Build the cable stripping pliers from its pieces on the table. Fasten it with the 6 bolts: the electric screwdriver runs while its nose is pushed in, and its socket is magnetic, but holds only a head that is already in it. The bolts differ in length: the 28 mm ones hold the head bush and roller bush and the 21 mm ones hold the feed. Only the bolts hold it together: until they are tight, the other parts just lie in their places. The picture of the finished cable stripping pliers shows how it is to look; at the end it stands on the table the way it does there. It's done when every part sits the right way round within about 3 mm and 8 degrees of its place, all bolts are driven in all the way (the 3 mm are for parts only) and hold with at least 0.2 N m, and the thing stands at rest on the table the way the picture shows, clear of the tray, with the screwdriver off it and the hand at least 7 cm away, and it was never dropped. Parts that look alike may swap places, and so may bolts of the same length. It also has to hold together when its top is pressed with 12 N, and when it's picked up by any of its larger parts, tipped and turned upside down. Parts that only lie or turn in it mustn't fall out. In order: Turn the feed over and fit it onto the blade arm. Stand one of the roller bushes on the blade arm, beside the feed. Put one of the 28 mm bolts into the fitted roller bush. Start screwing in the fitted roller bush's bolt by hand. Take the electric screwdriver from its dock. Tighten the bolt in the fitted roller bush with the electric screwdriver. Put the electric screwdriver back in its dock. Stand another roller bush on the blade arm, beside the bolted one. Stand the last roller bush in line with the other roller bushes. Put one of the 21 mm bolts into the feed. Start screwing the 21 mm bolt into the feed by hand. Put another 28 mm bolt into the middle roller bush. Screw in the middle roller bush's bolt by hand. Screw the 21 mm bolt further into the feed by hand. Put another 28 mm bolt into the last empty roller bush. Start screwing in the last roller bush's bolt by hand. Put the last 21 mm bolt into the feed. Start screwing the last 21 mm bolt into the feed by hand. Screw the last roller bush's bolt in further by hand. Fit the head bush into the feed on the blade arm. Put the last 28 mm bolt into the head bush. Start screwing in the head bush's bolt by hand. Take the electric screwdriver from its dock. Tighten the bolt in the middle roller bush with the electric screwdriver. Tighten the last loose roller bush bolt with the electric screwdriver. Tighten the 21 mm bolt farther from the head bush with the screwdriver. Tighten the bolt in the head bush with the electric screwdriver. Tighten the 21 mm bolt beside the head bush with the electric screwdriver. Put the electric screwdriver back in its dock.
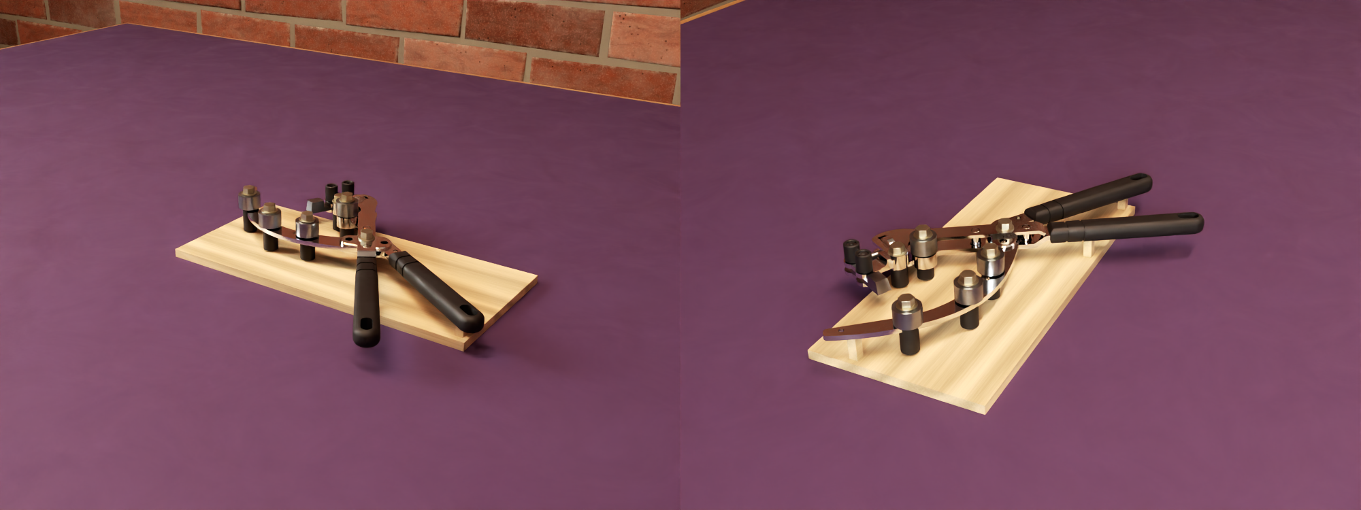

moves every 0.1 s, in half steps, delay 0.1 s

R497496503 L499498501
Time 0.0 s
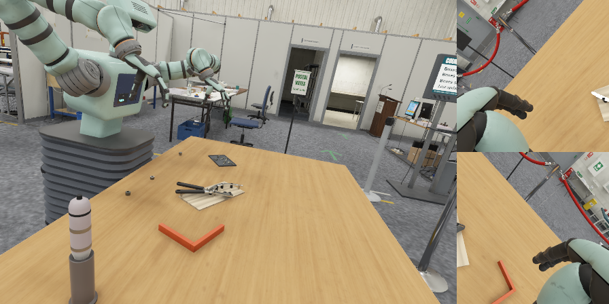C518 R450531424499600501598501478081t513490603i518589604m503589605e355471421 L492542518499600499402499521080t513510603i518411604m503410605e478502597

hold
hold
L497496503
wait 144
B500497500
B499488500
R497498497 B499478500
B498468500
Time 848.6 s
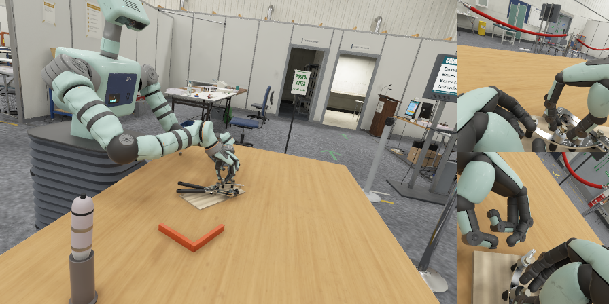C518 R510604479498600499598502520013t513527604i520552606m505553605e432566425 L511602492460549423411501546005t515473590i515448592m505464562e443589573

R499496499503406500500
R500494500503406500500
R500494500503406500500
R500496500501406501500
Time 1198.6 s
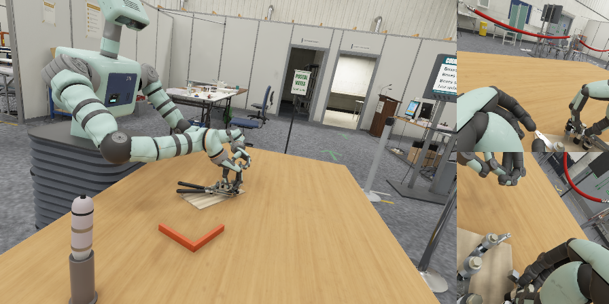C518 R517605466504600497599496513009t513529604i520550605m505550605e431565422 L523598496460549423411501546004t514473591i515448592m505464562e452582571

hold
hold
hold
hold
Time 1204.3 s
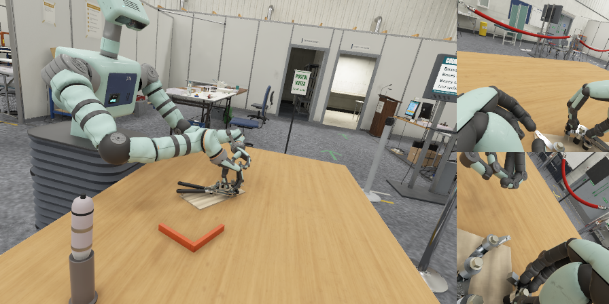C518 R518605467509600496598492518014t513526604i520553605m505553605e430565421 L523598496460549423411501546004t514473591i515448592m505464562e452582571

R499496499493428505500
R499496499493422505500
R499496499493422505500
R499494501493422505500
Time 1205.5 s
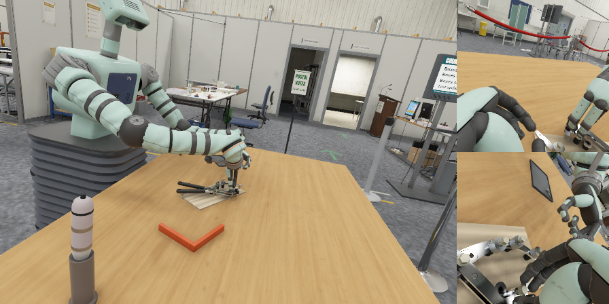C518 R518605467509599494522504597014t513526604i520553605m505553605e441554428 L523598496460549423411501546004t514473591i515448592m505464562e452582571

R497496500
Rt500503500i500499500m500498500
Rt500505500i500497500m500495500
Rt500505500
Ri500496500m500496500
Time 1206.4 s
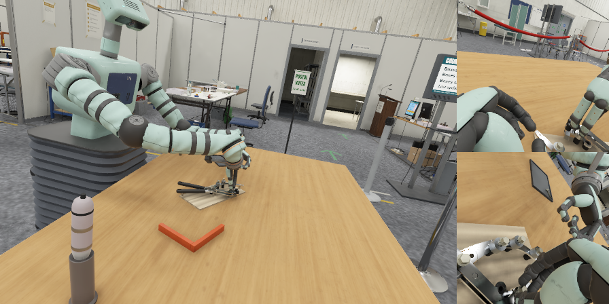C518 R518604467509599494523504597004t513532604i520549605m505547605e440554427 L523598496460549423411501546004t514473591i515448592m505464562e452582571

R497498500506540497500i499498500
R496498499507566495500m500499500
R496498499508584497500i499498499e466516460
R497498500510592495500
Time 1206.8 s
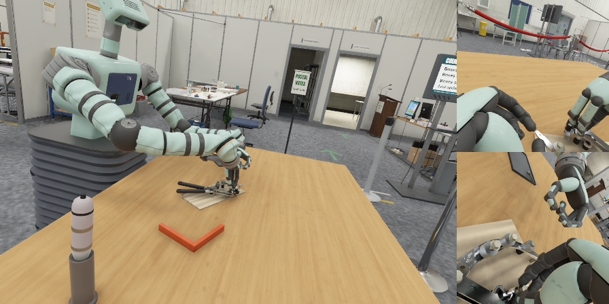C518 R518605466508599494558500581003t513532604i520549606m505547605e434557419 L523598496460549423411501546004t514473591i515448592m505464562e452582571

R497498503510594495500
R496498504508592494500
R497498503508594494500
R499498501510594493500
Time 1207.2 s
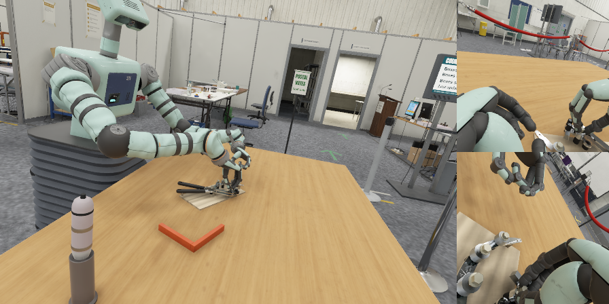C518 R517605466508600496597494523003t512532604i519549605m505546605e431563420 L523598496460549423411501546004t514473591i515448592m505464562e452582571

R499498501508594494500
R499498501508596494500
R500498503507592495500i500499500
R500498503504574496500
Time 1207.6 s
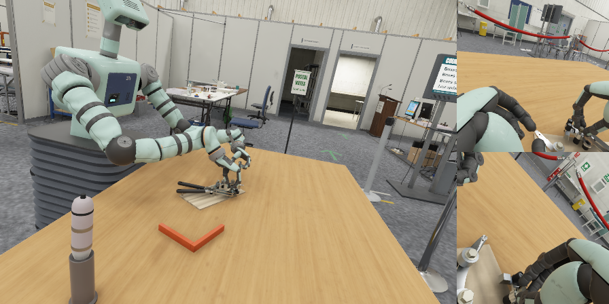C518 R517605466509600498588491453003t512532604i519549605m505546605e432572436 L523598496460549423411501546004t514473591i515448592m505464562e452582571

R499498501501554499500
R497498500500530500500t502504499
hold
Rm500499499
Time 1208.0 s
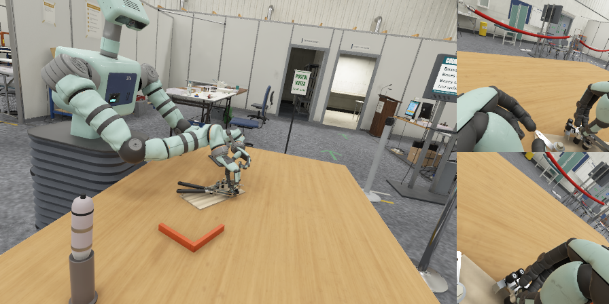C518 R517605467510599497567491426003t512532604i520548605m505546605e434573445 L523598496460549423411501546004t514473591i515448592m505464562e452582571

hold
Rt501503499
hold
Rm500499500
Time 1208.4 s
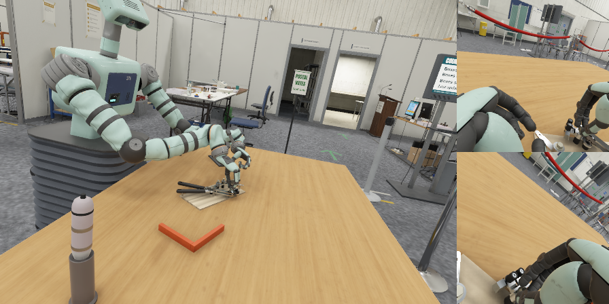C518 R517605467510599497567491426003t513532604i520548605m505547604e434573445 L523598496460549423411501546004t514473591i515448592m505464562e452582571

Rt500501500
Rt500499500i500501500m500501500
Rt500498500i500502500m500502500
Rt500498500i500503500m500503500
Rt500497500i500503500m500503500
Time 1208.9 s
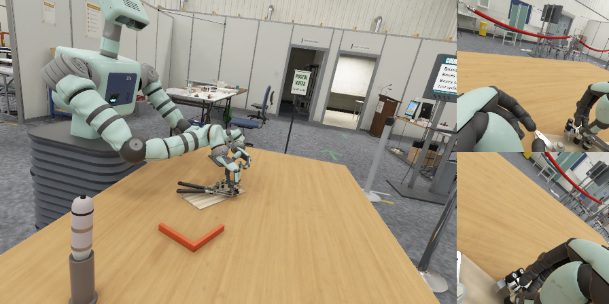C518 R517605467510599497567491426006t512530604i520550605m505548605e434573446 L523598496460549423411501546004t514473591i515448592m505464562e452582571

Ri500501500
Rt500498500m500502500
R497496500500496500500t500498500m500502500
R497496500497480500500
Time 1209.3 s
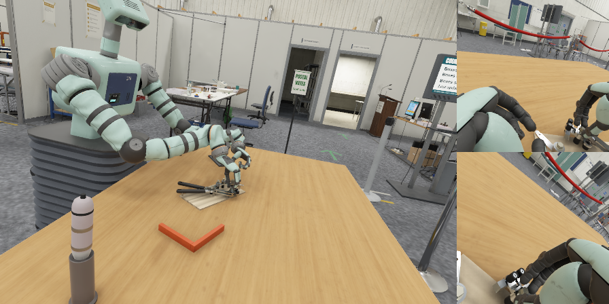C518 R517605467510599497568491427011t512528604i520551605m505551605e434573445 L523598496460549423411501546004t514473591i515448592m505464562e452582571

R497498500496460502500i500501500
R497496500494434503500
R499496499493414505500e491470410
R497498497492408506500
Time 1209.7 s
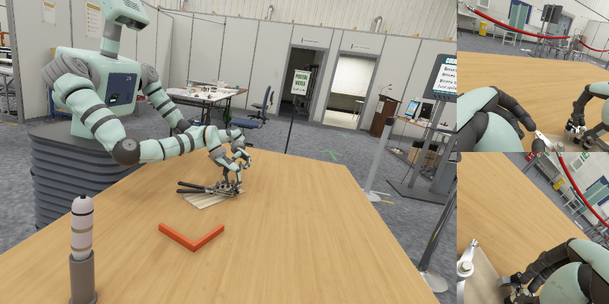C518 R517605467509599496590490458013t512527604i520552605m505552605e432572436 L523598496460549423411501546004t514473591i515448592m505464562e452582571

R497496497493406505500
R497496500493404505500
R499496499493406505500
R499494499493406505500
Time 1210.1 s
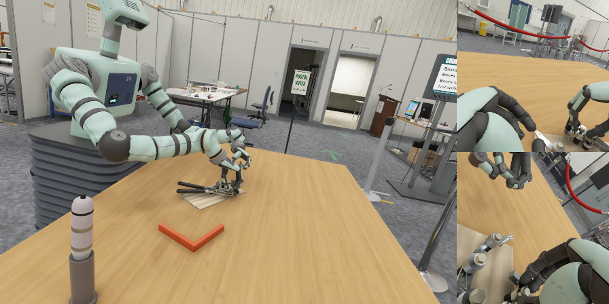C518 R517605467508599495593494537013t512527604i520552605m505552605e431561418 L523598496460549423411501546004t514473591i515448592m505464562e452582571

R500492497493406505500
R500494497492406506500
R500494500493408505500
R500492503494426503500
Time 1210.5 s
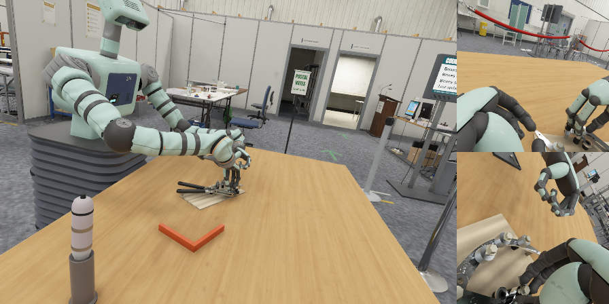C518 R518605466509599494546501589013t512527604i520552605m505552605e437554421 L523598496460549423411501546004t514473591i515448592m505464562e452582571

R497494503497448503500
R496496502499472501500
hold
R497496500499498501500
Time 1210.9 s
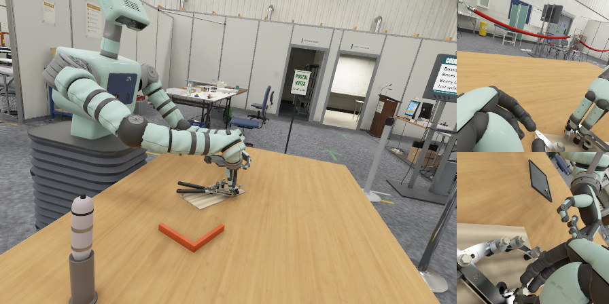C518 R518605467510599495523503597013t512527604i520552605m505552605e440553426 L523598496460549423411501546004t514473591i515448592m505464562e452582571

Rt500503500i500499500m500498500
Rt500505500i500496500m500496500
hold
Ri500496500m500497500
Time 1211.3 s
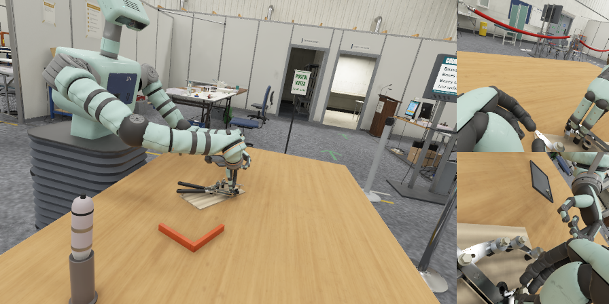C518 R518605467509599495522503598006t512530604i520549605m505549605e441553427 L523598496460549423411501546004t514473591i515448592m505464562e452582571

Rt500502499i500499500m500499500
Rt501503499
R497496500501504499500t501504499i500499500m500499500
R497496500501520499500
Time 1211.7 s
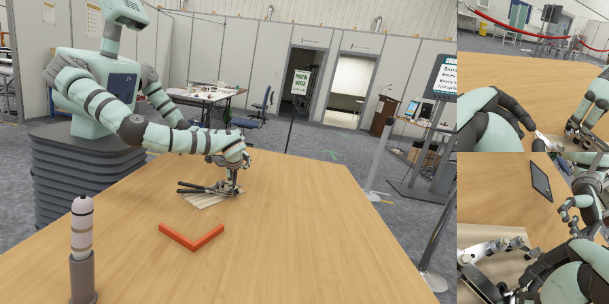C518 R518604467509599495523503597004t513532604i520549605m505548605e440553427 L523598496460549423411501546004t514473591i515448592m505464562e452582571

R497498500504542498500i500498499
R497498500506566497500m500498499
R497498500507584495500t499502499
R496498502511592494500
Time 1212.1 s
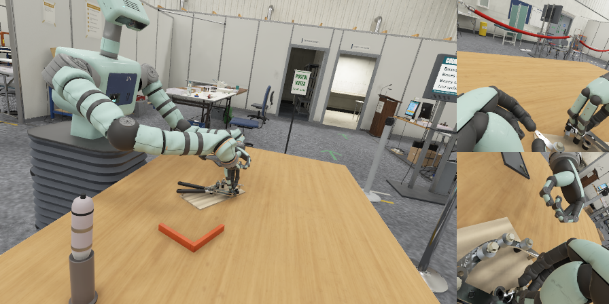C518 R518605466508599494565499576003t513532604i520548605m506547605e435554418 L523598496460549423411501546004t514473591i515448592m505464562e452582571

R497498503511592494500
R497498503510594495500e488538513
R497498503510594495500t501503500
R499498504508594494500
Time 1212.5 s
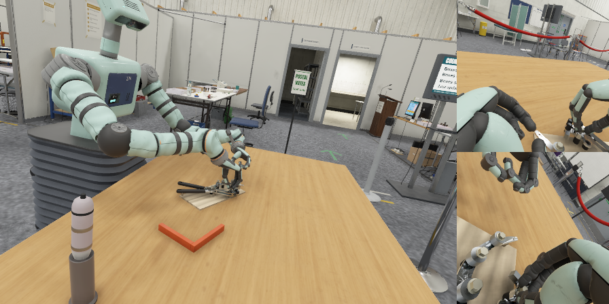C518 R517605466508600496599493514002t512532604i520548605m506547604e431561419 L523598496460549423411501546004t514473591i515448592m505464562e452582571

R500498503508594494500
R499498501508596494500
R499498501507592495500
R499500501506576497500
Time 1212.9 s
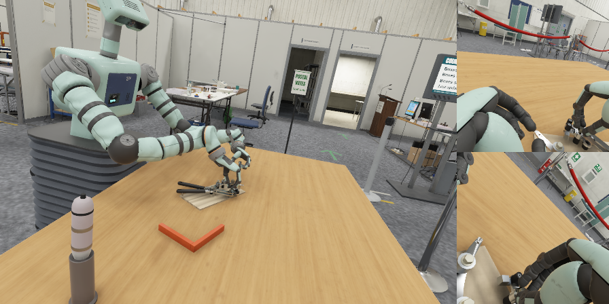C518 R517604466510599498583490446003t513532605i520547604m506547605e434570435 L523598496460549423411501546004t514473591i515448592m505464562e452582571

R496500502503554500500e514506562
R496500502500528500500
hold
R497498500499502501500
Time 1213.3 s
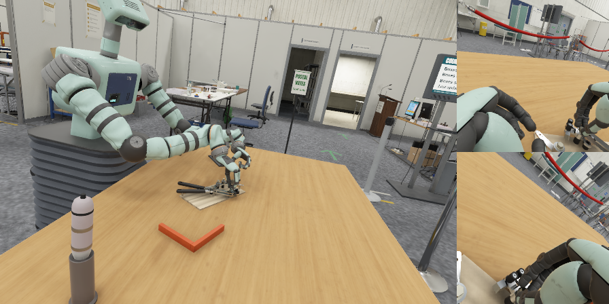C518 R517605467510599497567491427003t513532605i520547604m506547605e435571443 L523598496460549423411501546004t514473591i515448592m505464562e452582571

hold
hold
hold
Rm500499500
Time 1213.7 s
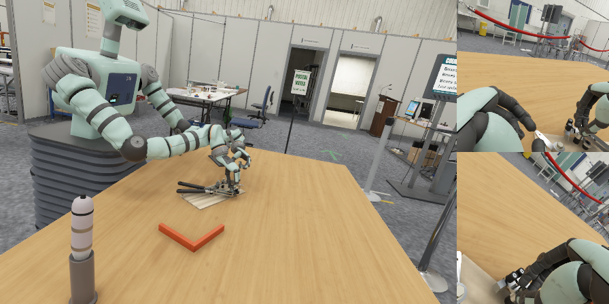C518 R517605467510599497567491426003t513532605i520547604m506547605e435571443 L523598496460549423411501546004t514473591i515448592m505464562e452582571

Rt500500499i500502500m500501500
Rt500496500i500504501m500504500
Rt500494500i500504501m500505500
hold
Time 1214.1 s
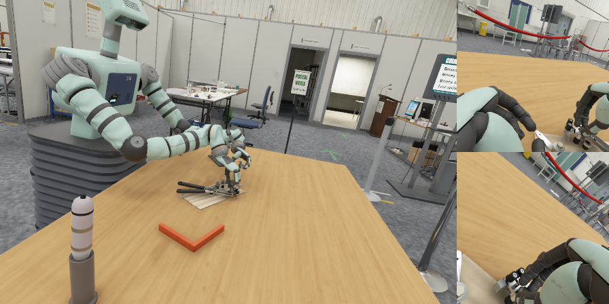C518 R517605467510599497567491426006t513531604i520550605m506549605e435571443 L523598496460549423411501546004t514473591i515448592m505464562e452582571

hold
R496496499500490500500
R496496499497472500500
R499498499496450502500
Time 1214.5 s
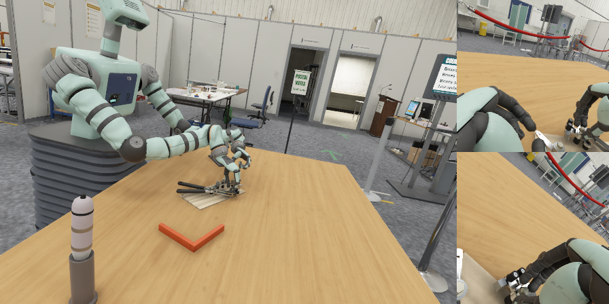C518 R516605467510599496574490433013t513527604i520552605m506552605e434571440 L523598496460549423411501546004t514473591i515448592m505464562e452582571

R499498499493426505500
R499496499490410505500e490460414
R499496499492406503500
R499496499493406505500
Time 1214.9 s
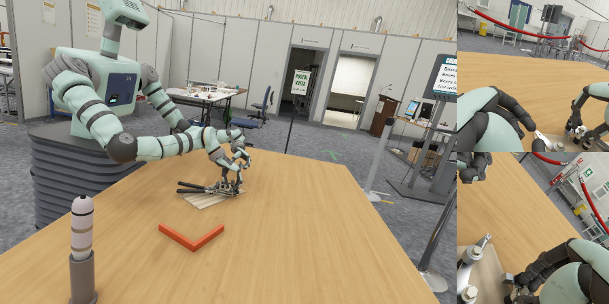C518 R517605466509599495599490491013t513527604i520552605m506552605e432564423 L523598496460549423411501546004t514473591i515448592m505464562e452582571

R499496499492404506500
R499494499492406506500
R499492499493406505500
R501492499493406505500
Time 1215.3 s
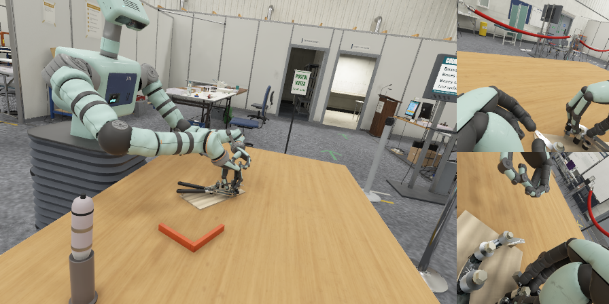C518 R517605467509599494580497559013t513527604i520552605m506552605e433554416 L523598496460549423411501546004t514473591i515448592m505464562e452582571

R501492499493406505500
R500494500495414506500
R497494503496434504500
R497494503497456503500
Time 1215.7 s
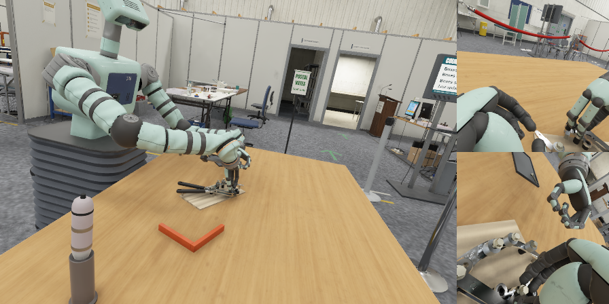C518 R518605467509599494535502593013t513527604i520552605m506552605e438552422 L523598496460549423411501546004t514473591i515448592m505464562e452582571

R496496502499480501500
hold
hold
Rt500505500i500495500m500496500
hold
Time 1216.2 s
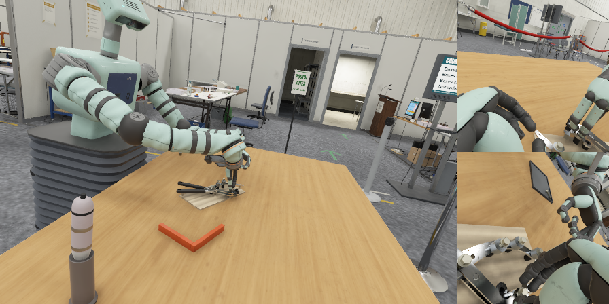C518 R518605467509599495522503597013t513527604i520552605m506552605e441551426 L523598496460549423411501546004t514473591i515448592m505464562e452582571

Rm500495500
Rt500503499i500498499m500499499
Rt500504499i500498499m500499499
Ri500498499m500499499
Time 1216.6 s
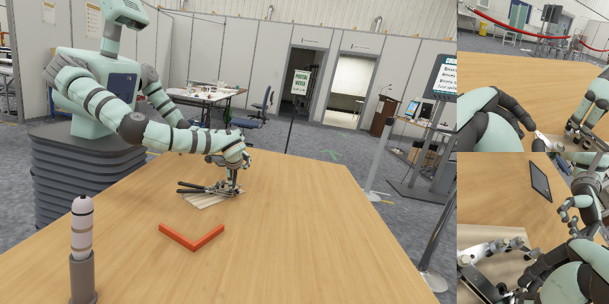C518 R518605467509599495522503597004t513531604i520547605m506548605e441551426 L523598496460549423411501546004t514473591i515448592m505464562e452582571

R497496500500510500500
R497498500501528499500
R497498500504550496500m500498500
R499498499507574495500
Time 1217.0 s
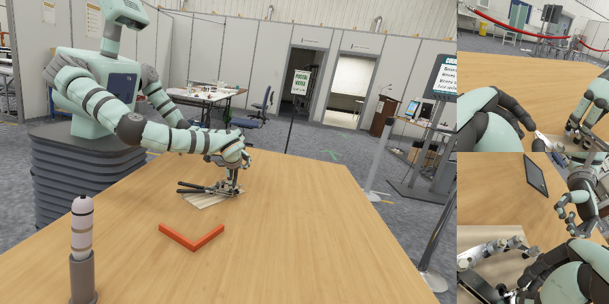C518 R518605467509599494537502593003t513532604i520546605m506548604e438552421 L523598496460549423411501546004t514473591i515448592m505464562e452582571

R497498500510588495500
R496498502511592494500i499498500
R496500504511594494500
R497500503510594495500t501503499
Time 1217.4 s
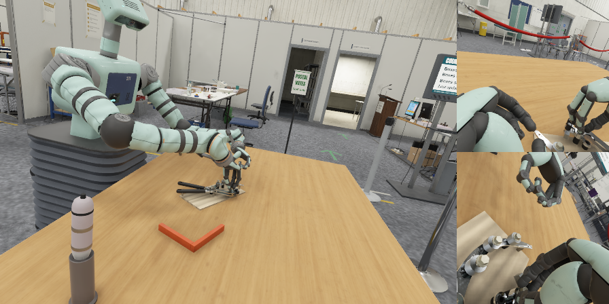C518 R518605466508600495586495550002t512532604i520546605m506547605e433553415 L523598496460549423411501546004t514473591i515448592m505464562e452582571

R499500501510594495500
R499498501508594494500
R499498501508596494500
R499498501507596495500
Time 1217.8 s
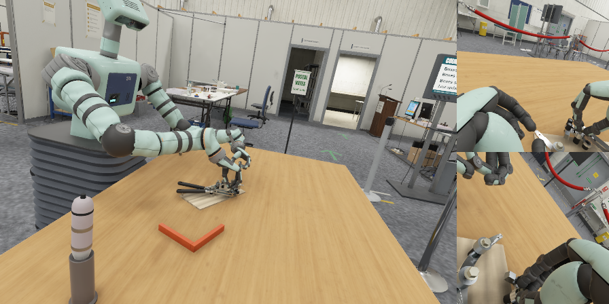C518 R517605466509600497598491480002t513533604i520546605m506548605e434563425 L523598496460549423411501546004t514473591i515448592m505464562e452582571

R499498501506586497500
R497498503506566497500
R496498502501544499500
R497498500500520500500
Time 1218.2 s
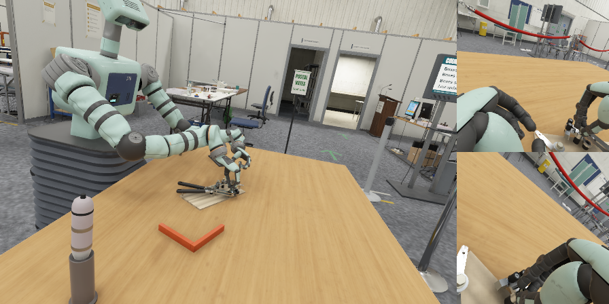C518 R517605467510599498573491432002t512532604i520545605m506548605e436568437 L523598496460549423411501546004t514473591i515448592m505464562e452582571

hold
hold
hold
hold
